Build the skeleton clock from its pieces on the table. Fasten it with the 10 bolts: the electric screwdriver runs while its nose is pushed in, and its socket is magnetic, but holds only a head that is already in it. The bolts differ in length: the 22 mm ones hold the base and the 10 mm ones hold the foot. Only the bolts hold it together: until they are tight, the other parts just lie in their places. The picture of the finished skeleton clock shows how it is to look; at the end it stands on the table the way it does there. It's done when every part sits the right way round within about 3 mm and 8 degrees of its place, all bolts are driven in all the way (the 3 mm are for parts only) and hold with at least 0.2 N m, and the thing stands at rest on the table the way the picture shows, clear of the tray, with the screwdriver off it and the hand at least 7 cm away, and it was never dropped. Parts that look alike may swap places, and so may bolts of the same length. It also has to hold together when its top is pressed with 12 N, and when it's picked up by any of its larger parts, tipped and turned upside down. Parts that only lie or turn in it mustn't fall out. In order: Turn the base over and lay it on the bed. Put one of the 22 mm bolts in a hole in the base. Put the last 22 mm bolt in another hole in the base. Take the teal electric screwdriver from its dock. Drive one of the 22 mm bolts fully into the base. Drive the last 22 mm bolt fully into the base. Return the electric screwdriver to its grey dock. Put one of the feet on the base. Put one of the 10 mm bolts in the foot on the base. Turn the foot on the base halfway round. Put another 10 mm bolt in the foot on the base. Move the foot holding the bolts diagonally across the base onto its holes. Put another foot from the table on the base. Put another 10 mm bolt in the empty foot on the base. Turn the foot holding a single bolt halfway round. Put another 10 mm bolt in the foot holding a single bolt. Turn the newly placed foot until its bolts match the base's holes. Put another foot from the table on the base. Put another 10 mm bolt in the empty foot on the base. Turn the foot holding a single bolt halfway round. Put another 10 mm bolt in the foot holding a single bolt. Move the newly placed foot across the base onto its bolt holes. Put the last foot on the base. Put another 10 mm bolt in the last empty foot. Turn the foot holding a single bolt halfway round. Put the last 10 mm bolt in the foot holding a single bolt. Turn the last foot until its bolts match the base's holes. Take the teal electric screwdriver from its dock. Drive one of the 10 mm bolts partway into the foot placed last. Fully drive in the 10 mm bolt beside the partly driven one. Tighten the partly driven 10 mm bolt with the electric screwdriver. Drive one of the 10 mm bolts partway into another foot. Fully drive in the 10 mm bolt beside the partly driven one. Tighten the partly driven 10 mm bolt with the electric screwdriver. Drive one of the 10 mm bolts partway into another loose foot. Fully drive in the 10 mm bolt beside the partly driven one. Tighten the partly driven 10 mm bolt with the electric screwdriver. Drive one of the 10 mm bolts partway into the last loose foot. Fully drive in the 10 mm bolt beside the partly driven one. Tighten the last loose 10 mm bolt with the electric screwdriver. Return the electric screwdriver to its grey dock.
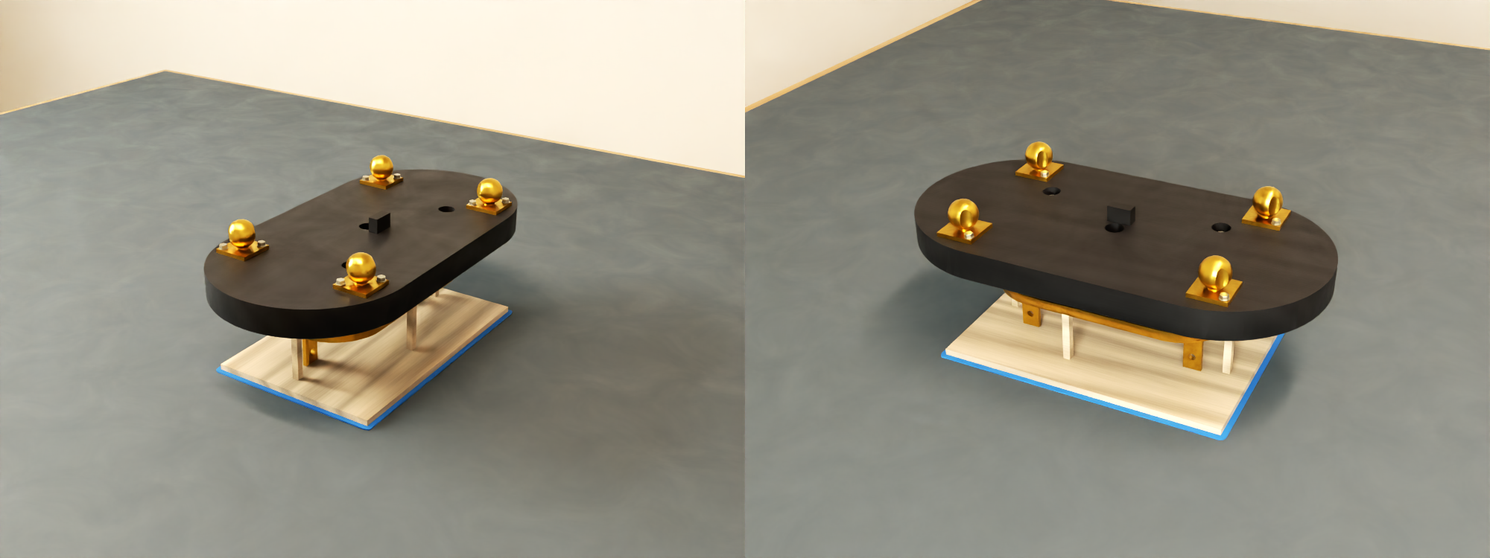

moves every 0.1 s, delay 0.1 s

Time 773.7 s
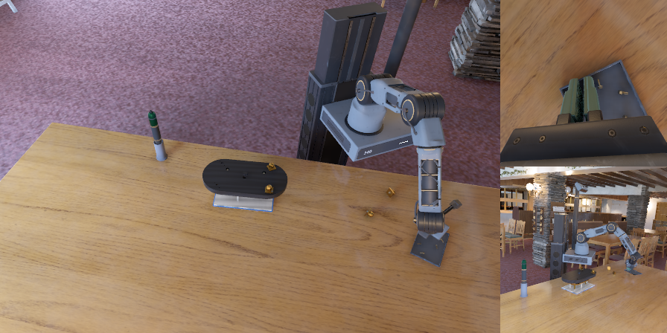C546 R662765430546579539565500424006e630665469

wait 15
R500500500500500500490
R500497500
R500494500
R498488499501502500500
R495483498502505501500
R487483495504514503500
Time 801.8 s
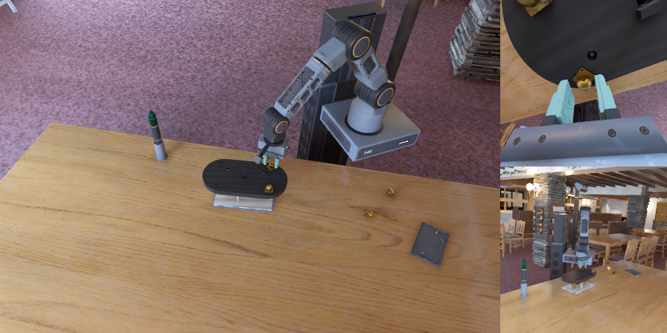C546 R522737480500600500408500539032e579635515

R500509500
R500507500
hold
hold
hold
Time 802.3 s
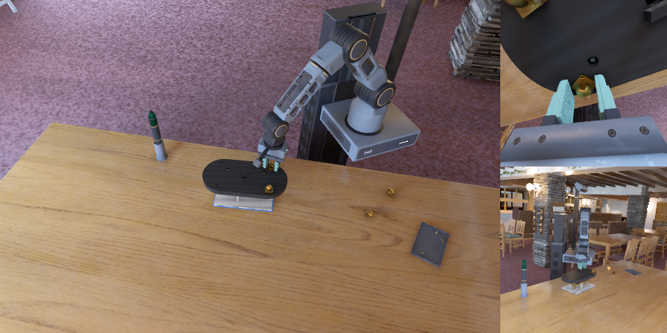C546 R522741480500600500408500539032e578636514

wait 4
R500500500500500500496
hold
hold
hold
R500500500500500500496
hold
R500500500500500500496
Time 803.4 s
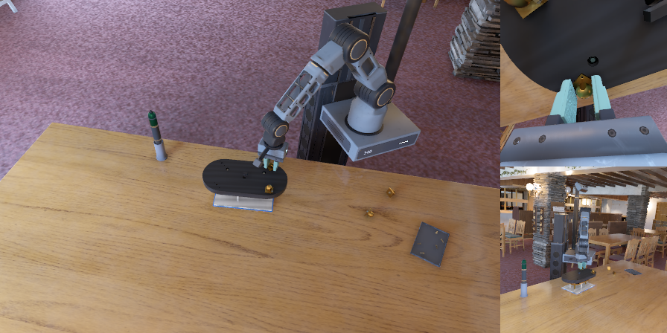C546 R522741480500600500408500539024e578636514

hold
R500500500500500500496
hold
R500500500500500500496
hold
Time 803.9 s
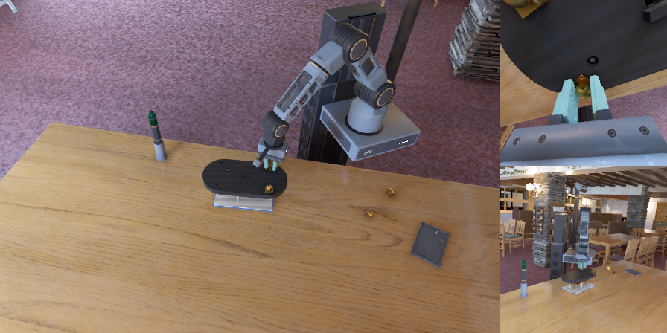C546 R522741480500600500408500539020e578636514

hold
hold
hold
hold
hold
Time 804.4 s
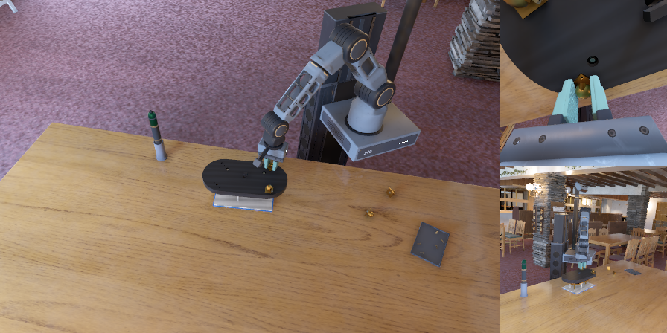C546 R522741480500600500408500539020e578636514

hold
hold
hold
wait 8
R500499500
R500495500
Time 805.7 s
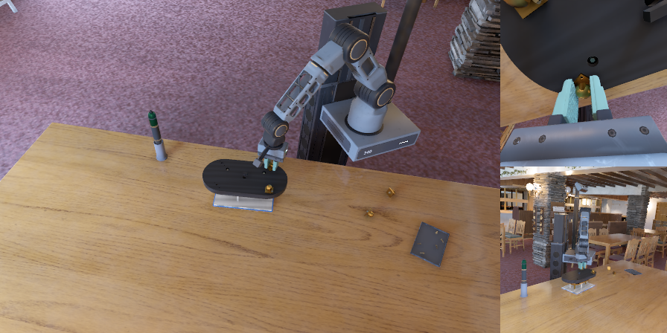C546 R522741480500600500408500539020e578636514

R500493500500504500500
R500493500500514500500
R500495500500525500500
R500498500500533500500
R500500500500536500500
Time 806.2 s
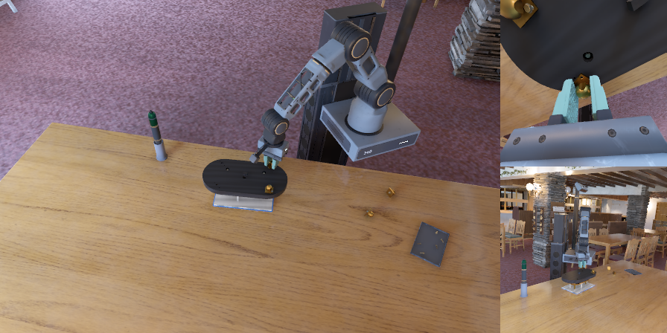C546 R522738480499600500418500557020e579635515

R500500500500537500500
R500500500500537500500
R500500501500537500500
R500500501500538500500
R500500500500539500500
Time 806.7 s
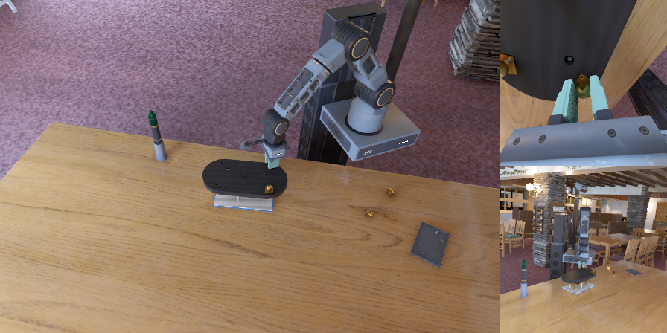C546 R522738480500600500475499597020e579635514

R500500500500538500500
R500500500500537500500
R500499500500538500500
R500499500500538500500
R500500500500538500500
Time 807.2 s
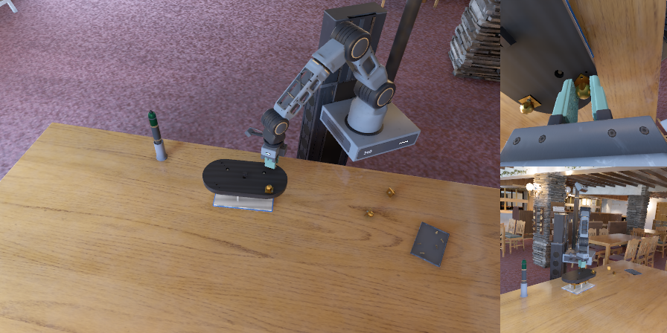C546 R522738480500600501547499588020e579635514

R500500500500538500500
R500500500500538500500
R500500500500538500500
R501500500500538500500
R501499500500537500500
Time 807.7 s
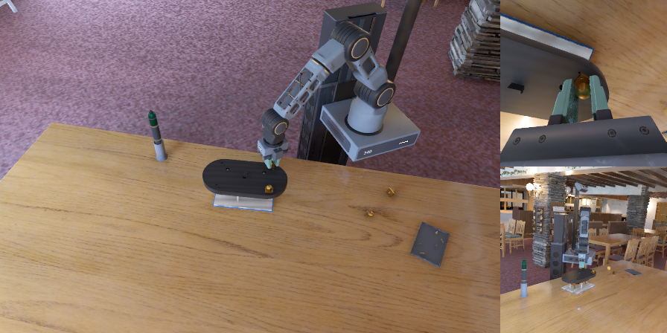C546 R522738481501600501594499534020e578635514

R500499500500537500500
R500500500500533500500
R500500500501526500500
R500500500501518500500
R500500499500511500500
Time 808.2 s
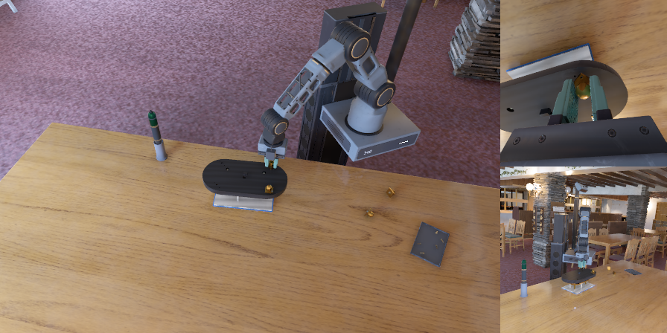C546 R522738481501600501596499472020e579635514

hold
hold
hold
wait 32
R500502500
R499503500
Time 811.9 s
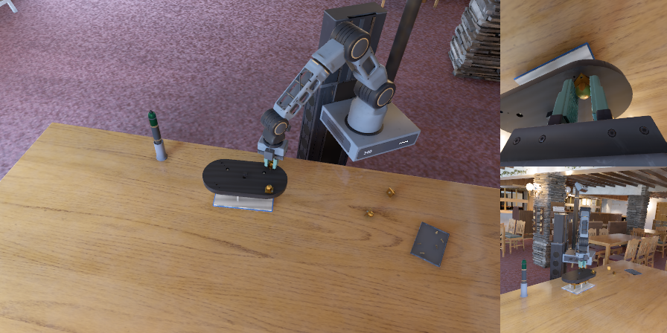C546 R522738480501600501593499463020e578635514

R499504500
R500503500
R500502500
R500501500
hold
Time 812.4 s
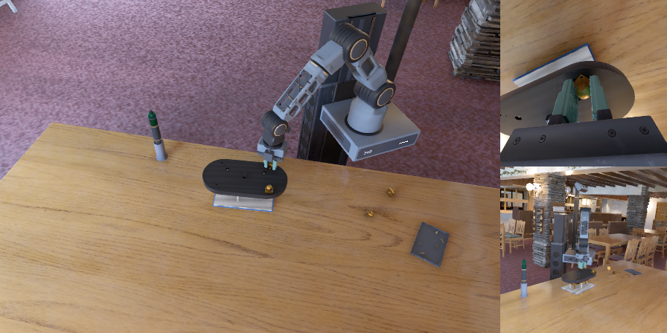C546 R522740480501600501593499463020e578636514

R501500500
hold
R500500500
R500501500
R500502500
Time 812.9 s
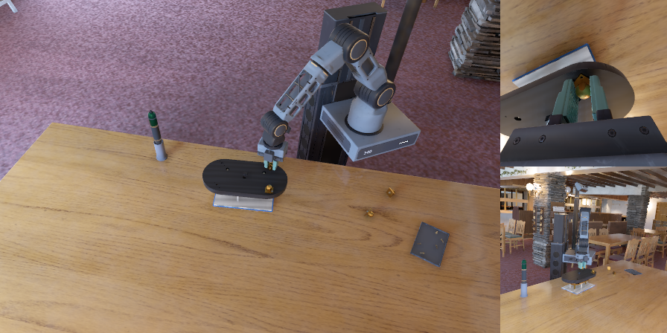C546 R522740480501600501593499463020e578636514

R500502500
R500502500
hold
hold
R500500500
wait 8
R500500500500500500514
R500500500500501500512
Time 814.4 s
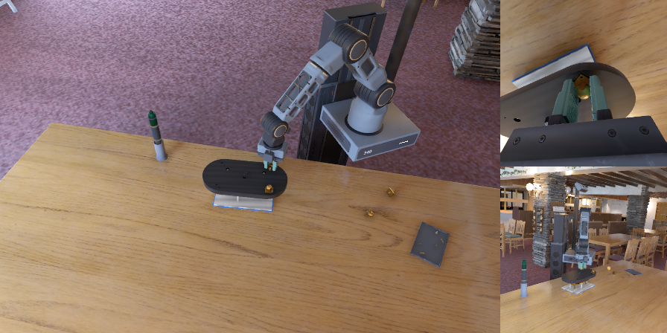C546 R522741480501600501593499463020e577637514

hold
R500500500500500500500
hold
R500495500
R501490500
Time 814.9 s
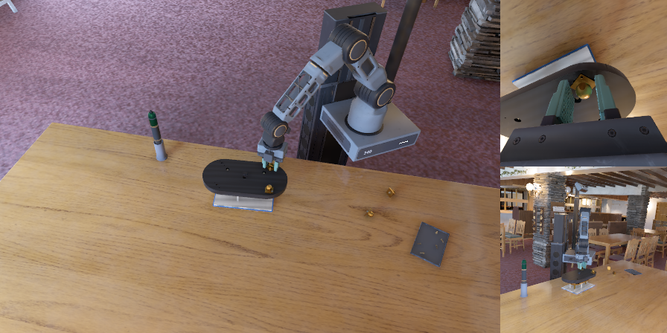C546 R522741480501600501593499462032e577637514

R501487500
R500487500
R500491500
hold
hold
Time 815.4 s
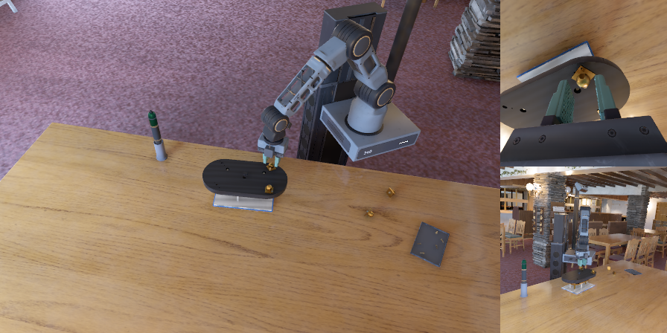C546 R522735480501600501593499462032e580634515

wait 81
R501498497500499500500
R504496493501497500503
R509493484502493500500
R515489475504489499496
R521490467505485499496
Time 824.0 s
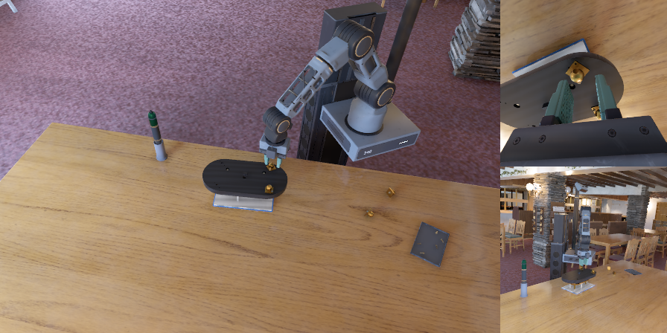C546 R524733477501600502594500467035e581634514

R527494461506482500500
R530500460506481500500
R532505461506481500497
R534508463507481501496
R535509465506482501500
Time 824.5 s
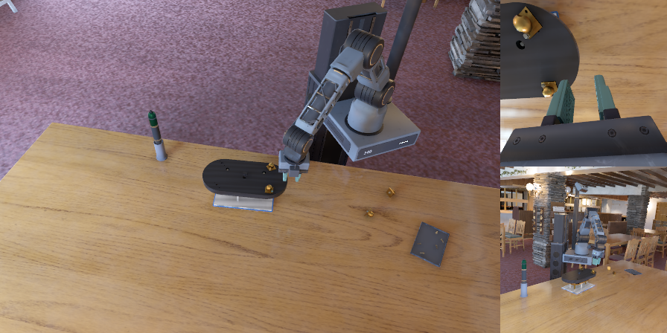C546 R538731456499599514600501500031e587636503

R538509466506482501500
R540507467506481502500
R541505469506482502496
R541504472506482502500
R542504473505482503500
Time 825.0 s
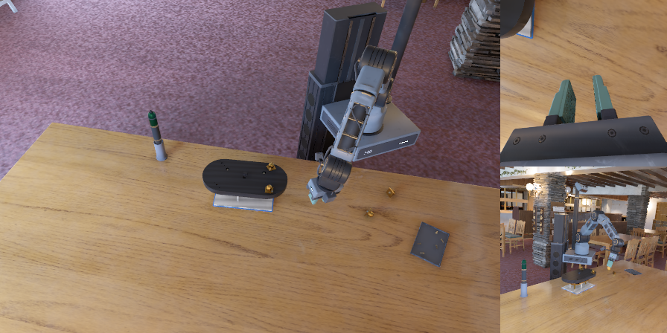C546 R560735437489596524593502535027e596641490

R544505475505483503500
R545506478505483503496
R545508480505483504500
R546509482505483504500
R547509484504483504496
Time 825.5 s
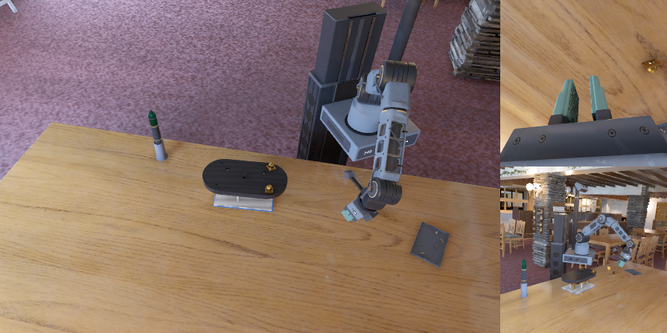C546 R584739423473592528576502565019e610647480

R548510486504483504500
R549511489504483505500
R549511491504483505500
R549510493503483505496
R549509495503484505500
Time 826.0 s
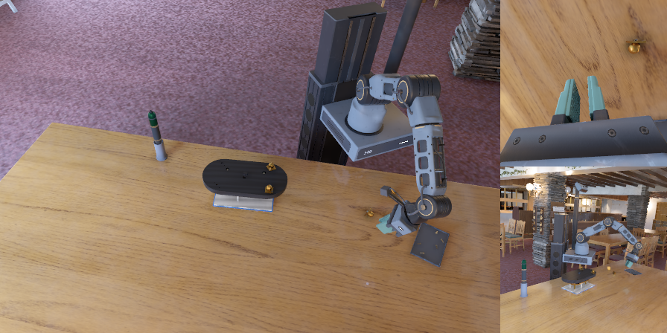C546 R611744416456587524550502586015e626654474

R550509497503484505500
R549510499503484505500
R547509502502485505500
R535512502501489504500
R520516502500494502503
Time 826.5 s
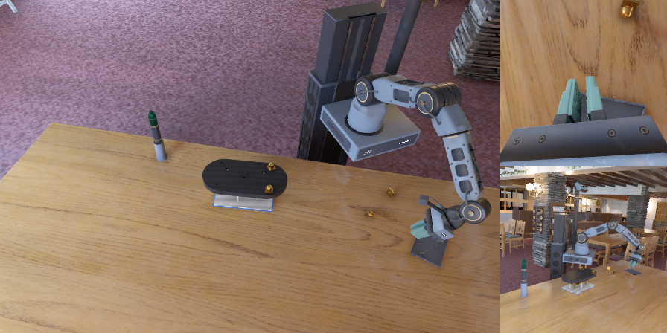C546 R638749414442580513522500598011e644661474

R507517501
R502512500500499500500
R500506500
R500502500500500500496
hold
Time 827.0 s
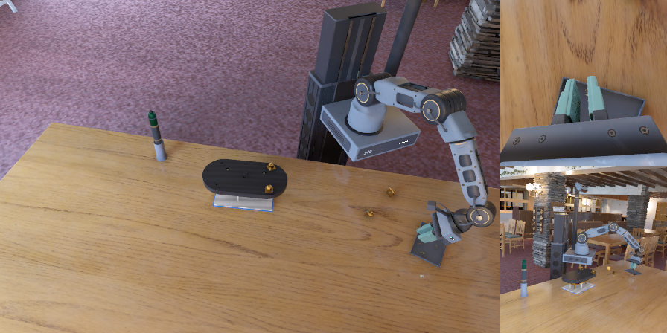C546 R644756415439579509516500599014e648666473

hold
R499500500500500500506
hold
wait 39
R500501500
R501504500
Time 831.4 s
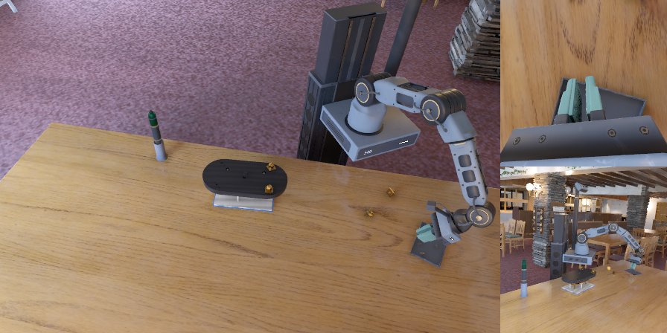C546 R644756415439579510516500599010e648666473

R501508499500499500500
R501511499500498500500
R501513500500498500500
R501511500500498500500
R500508500
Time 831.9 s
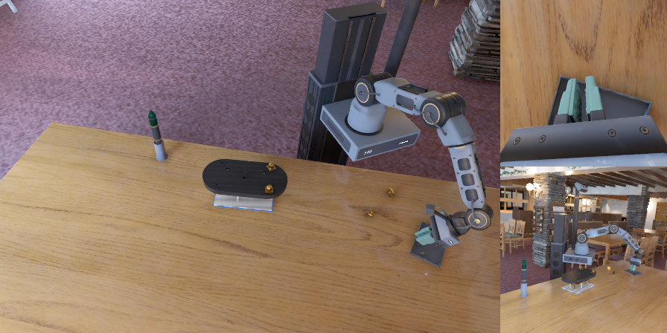C546 R644761415439579508514500599010e649669472

hold
R500501500
hold
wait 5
R500501500500499500500
R500503500
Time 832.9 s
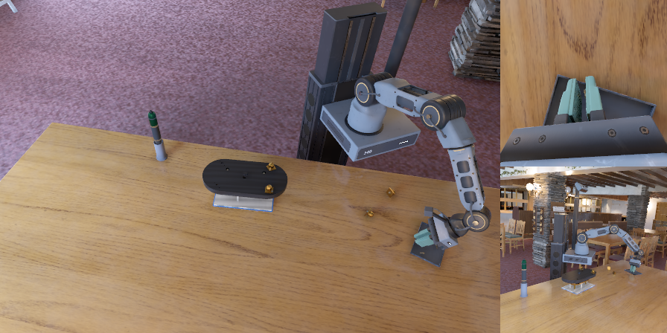C546 R644763415439579508513500599010e649670472

R500504500
R500504500
R500503500501500499500
R500503500
R500500500500500500500
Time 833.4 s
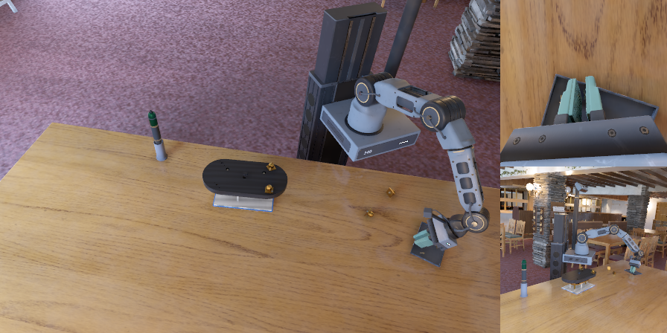C546 R644765415439579508512499599010e649671471

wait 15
R500500500500500500497
hold
hold
R500500500500500500507
hold
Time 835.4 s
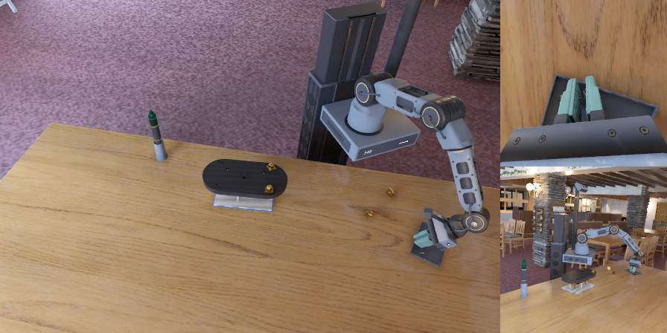C546 R644765415439579508512499599010e649671471

R500500500500500500497
hold
hold
R500500500500500500507
hold
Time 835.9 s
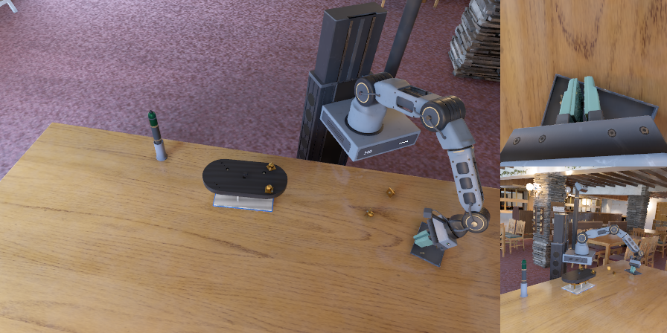C546 R644765415439579508512499599007e649671471

R500500500500500500507
hold
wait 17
R500500500500500500490
R500496500
R499492500
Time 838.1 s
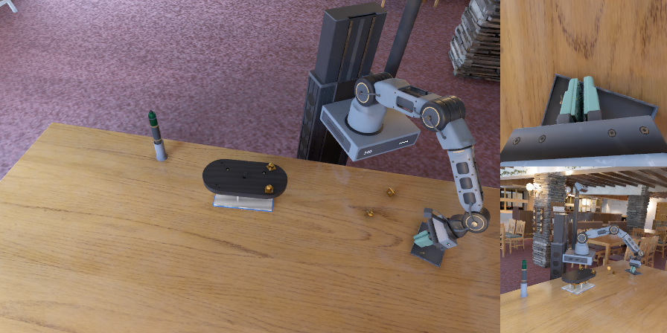C546 R644765415439579508512499599006e649671471

R495488502501501498500
R489485503503504496500
R475489507505509491500
R461495512508514485500
R453496516508517480500
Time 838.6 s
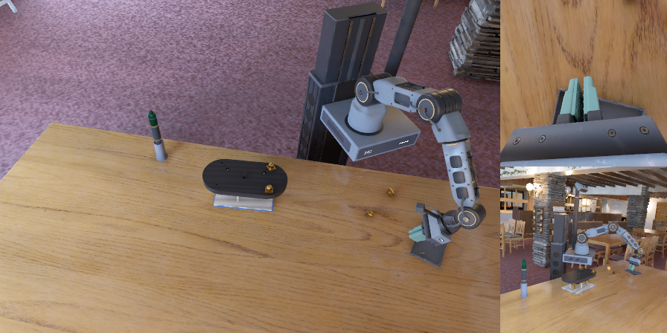C546 R636759417449584518521492598006e644665472

R453494517505518478500
R455491518502519477500
R456488517500520477500
R456485517496521477500
R456484516492522478500
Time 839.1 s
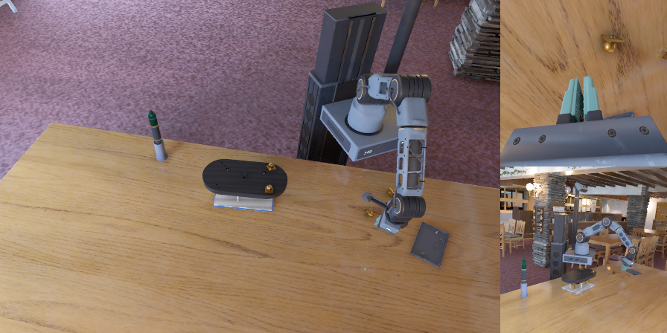C546 R611754427499595531546473584006e618653475

R456482515489523480500
R456482513487523483500
R455482513486523487500
R453483514485524490500
R452485515484524493500
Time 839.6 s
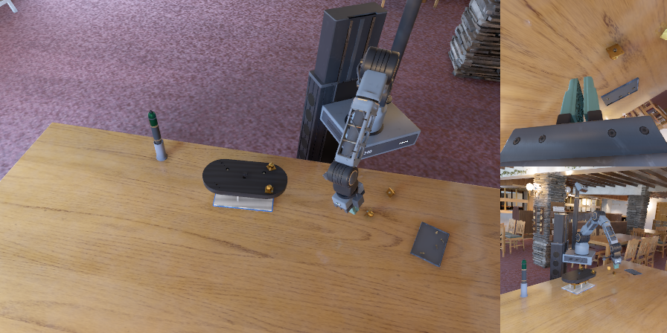C546 R586744435538593498571472565006e597641490

R451486517485523495500
R452487520486523498500
R453488521487523500500
R455486524488522502500
R456485527490522504500
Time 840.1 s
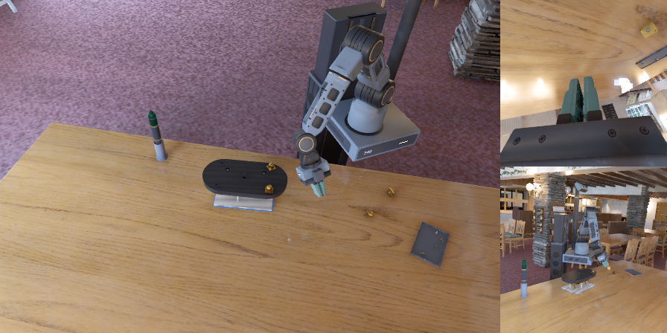C546 R559737446532584456592483534006e587634507

R457485531491522505500
R459487533492521505500
R460488537493521506500
R463489540495521506500
R467492544496521506500
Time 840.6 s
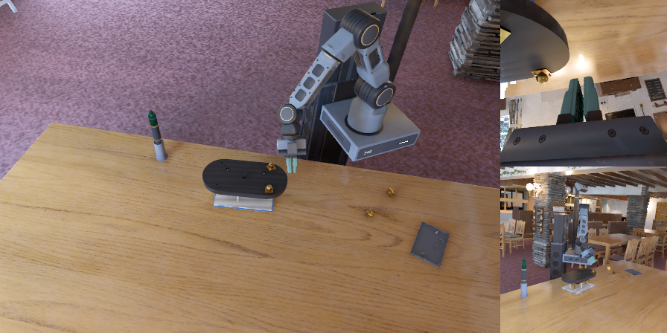C546 R536729465501577436600495496006e587628522

R472497545498521505500
R480510541500518502500
R490524532502513498500
R495529517502508498500
R497526504502504499500
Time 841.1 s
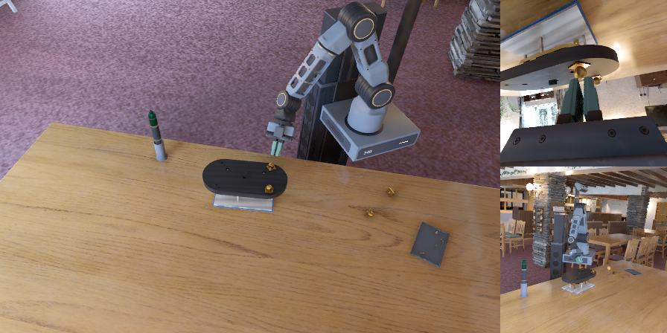C546 R525734487477575438593498464006e586627530

R499519499
R499510498
R500505499
R500502499
hold
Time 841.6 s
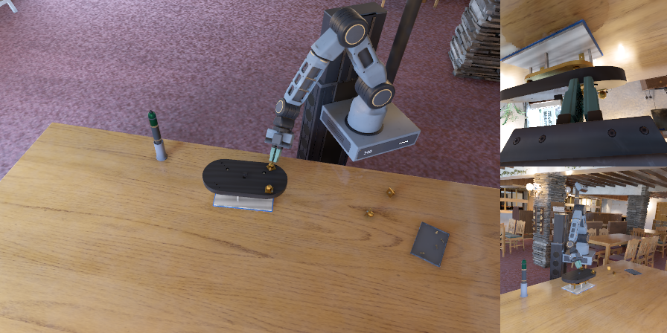C546 R524741487476576440592499462006e579631528

hold
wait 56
R500500500499500499500
R500501499499501498500
R500501498499501498500
R501502498
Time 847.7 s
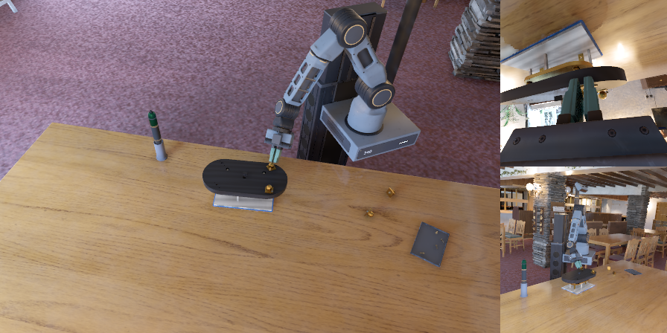C546 R524742486477576439592496461006e579631528

R500502499
R500502500
R500502500
R500502500
hold
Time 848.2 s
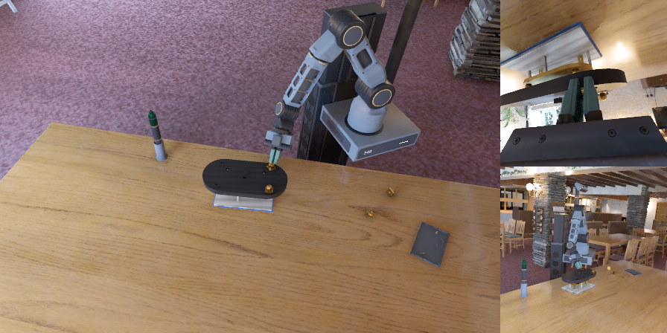C546 R524743486478576439592496461006e578632528

R500501500
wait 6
R500500500500500500514
R500500500500500500506
hold
hold
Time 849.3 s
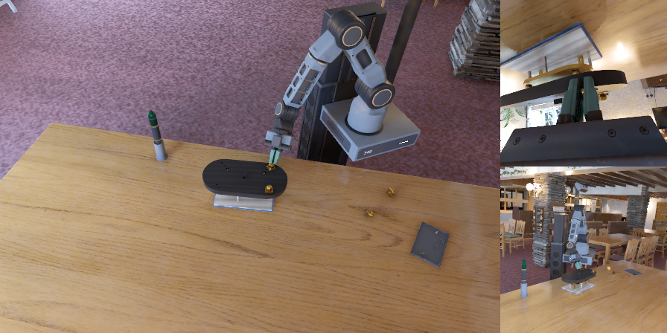C546 R524743486478576439592496461006e577632528

hold
hold
R501499501
R502496503
R502494505
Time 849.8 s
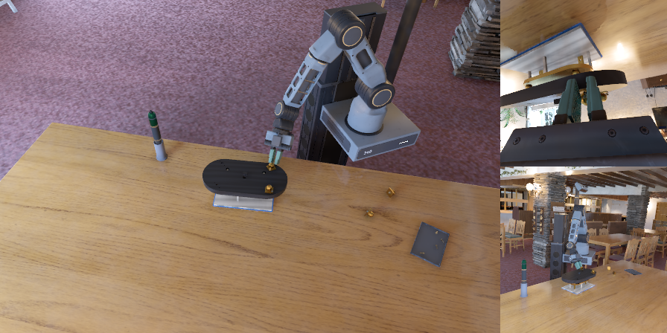C546 R524743486478576439592496461012e578632528

R502493505
R502494504
R501497503
R500499501
hold
